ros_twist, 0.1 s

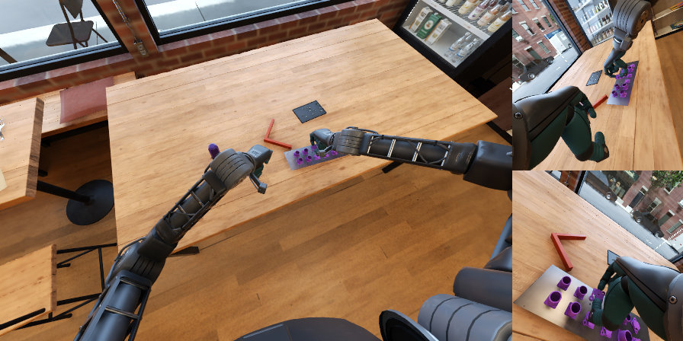R 535 -356 56, 0 0 -100, 100 -2 0, 8, tips 17 31 106, 18 64 108, 7 44 67, -10 42 59. L 462 -104 145, 0 -9 -100, -71 70 -7, 18, tips 17 -24 106, 17 -70 108, 6 -44 74, -10 -40 66. Base. Head -15 66. Camera 218 -15 701, 40 -10 -91, -25 -97 0

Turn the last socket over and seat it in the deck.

right_twist: {linear: {x: 0.047, y: -0.066, z: -0.075}, angular: {x: -0.02, y: -0.02, z: 0.19}}
right_gripper: {position: 0.004}
right_thumb: {thumb_x: 0.000, thumb_y: 0.000, thumb_z: 0.000}
right_index: {index_x: 0.000, index_y: 0.000, index_z: 0.000}
right_middle: {middle_x: 0.000, middle_y: 0.000, middle_z: 0.000}
right_ring: {ring_x: 0.000, ring_y: 0.000, ring_z: 0.000}
left_twist: {linear: {x: -0.009, y: 0.012, z: -0.009}, angular: {x: 0.22, y: 0.03, z: -0.08}}
left_gripper: {position: 0.020}
left_thumb: {thumb_x: 0.000, thumb_y: 0.000, thumb_z: 0.000}
left_index: {index_x: 0.000, index_y: 0.000, index_z: 0.000}
left_middle: {middle_x: 0.000, middle_y: 0.000, middle_z: 0.000}
left_ring: {ring_x: 0.000, ring_y: 0.000, ring_z: 0.000}
cmd_vel: {linear: {x: 0.000, y: 0.000}, angular: {z: 0.00}}
head: {pan: 0.00, tilt: 0.00}
